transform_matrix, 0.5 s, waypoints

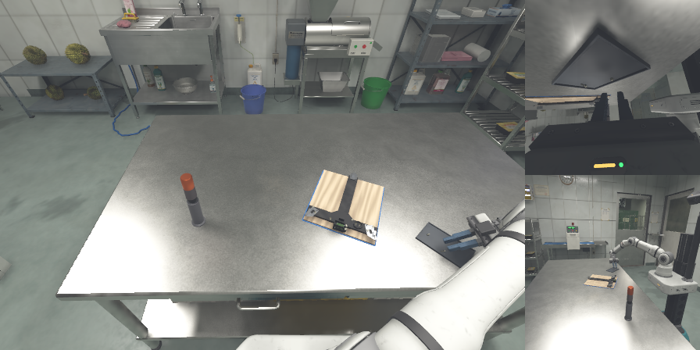R 430 -423 45, 1 81 -59, -100 2 1, 17. Base. Head 0 43. Camera 6 150 731, 73 1 -69, 1 -100 0
matrix: -0.020 -1.000 0.010 0.430 -0.587 0.020 0.809 -0.423 -0.809 0.011 -0.587 0.045; gripper: 0.017
base: 0.000 0.000 0.000
head: 0.008 0.755

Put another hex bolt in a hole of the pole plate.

matrix: -0.017 -1.000 0.011 0.428 -0.584 0.019 0.812 -0.427 -0.812 0.007 -0.584 0.033
head: 0.017 0.756
